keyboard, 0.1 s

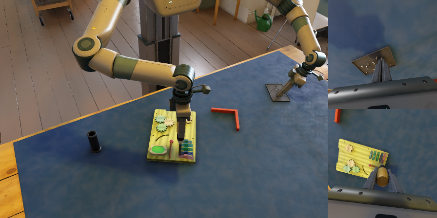R 64 792 699, 1 100 0, 4 0 -100, 35. L 630 958 1110, -34 93 10, -28 0 -96, 2. Base. Camera 1736, 0 69 72, 100 0 0

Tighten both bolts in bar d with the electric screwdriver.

R> x34 L> x2
